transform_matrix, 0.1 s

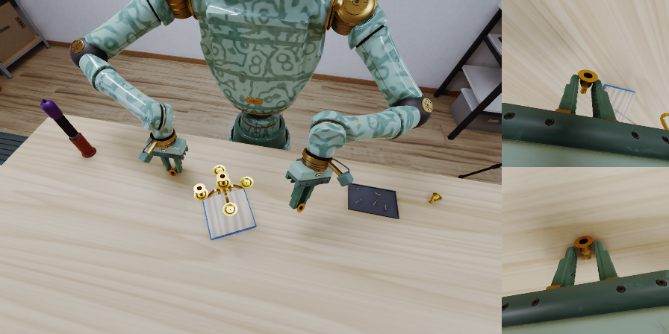R 430 -213 21, 11 1 -99, 4 -100 0, 28. L 514 194 100, 45 -13 -89, 53 -76 38, 20. Base. Camera 827 130 690, -56 -12 -82, -21 98 0
right matrix: 0.993 0.038 0.114 0.430 0.037 -0.999 0.009 -0.213 0.114 -0.004 -0.993 0.021; gripper: 0.028
left matrix: 0.723 0.526 0.447 0.514 0.634 -0.762 -0.129 0.194 0.273 0.377 -0.885 0.100; gripper: 0.020
base: 0.000 0.000 0.000

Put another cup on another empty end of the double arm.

right matrix: 0.993 0.037 0.116 0.430 0.037 -0.999 0.009 -0.214 0.117 -0.005 -0.993 0.015
left matrix: 0.752 0.265 0.604 0.527 0.517 -0.805 -0.291 0.173 0.408 0.531 -0.742 0.121; gripper: 0.017
